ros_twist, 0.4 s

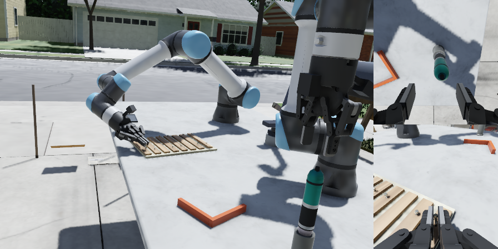R 623 41 49, -60 70 -38, 76 65 -1, 6. L 429 727 279, 0 0 -100, 0 100 0, 56. Camera 846 1185 443, -31 -91 -26, -95 31 7

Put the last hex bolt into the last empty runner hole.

right_twist: {linear: {x: 0.000, y: -0.003, z: -0.003}, angular: {x: 0.00, y: -0.02, z: 0.00}}
right_gripper: {position: 0.000}
left_twist: {linear: {x: 0.000, y: 0.000, z: 0.000}, angular: {x: 0.00, y: 0.00, z: 0.00}}
left_gripper: {position: 0.056}
